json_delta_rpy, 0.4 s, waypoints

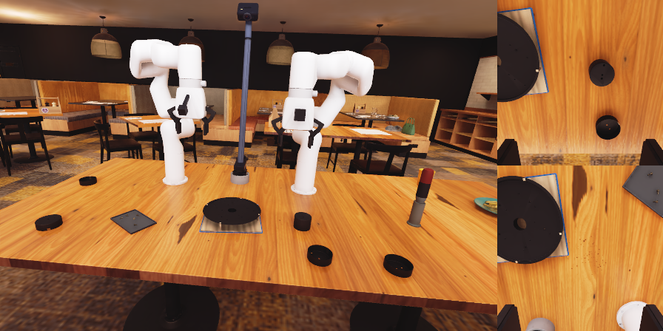R 364 -142 325, 0 0 -100, 0 -100 0, 89. L 405 225 310, 0 0 -100, 0 100 0, 89. Camera 1243 126 488, -95 -6 -30, -8 100 4

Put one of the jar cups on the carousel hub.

{"right": {"position": {"x": 3.9, "y": -8.1, "z": -4.0}, "rotation": {"roll": 0.0, "pitch": 0.0, "yaw": -4.0}}, "left": {"position": {"x": 1.1, "y": 5.0, "z": -2.0}, "rotation": {"roll": 0.0, "pitch": 0.0, "yaw": 4.0}}}
